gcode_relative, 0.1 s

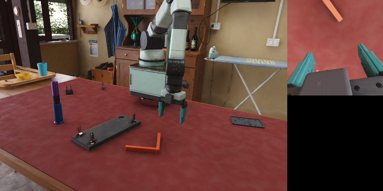R 320 252 845, 0 -1 -100, -9 -100 1, 94. Camera 1125 572 1240, -82 -47 -33, -51 86 2

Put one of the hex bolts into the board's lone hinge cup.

G91 G1 X-17.1 Y14.8 Z0.2 A-0.1 B0.1 C6.2 S93.6
